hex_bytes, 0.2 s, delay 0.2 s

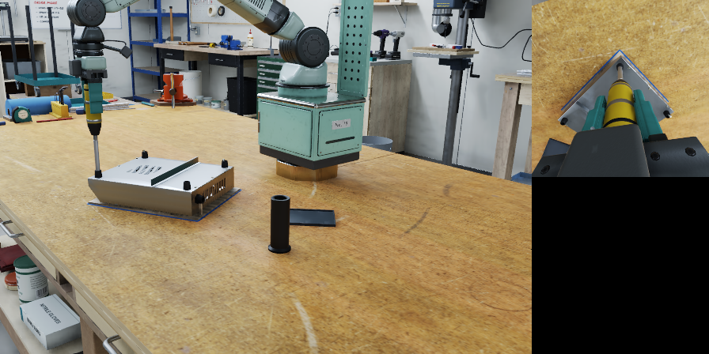R -418 211 1275, -1 100 -1, -58 0 82, 36. Camera 1217, 0 29 96, 100 -1 0

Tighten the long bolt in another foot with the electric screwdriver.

8037E9801800800800B86
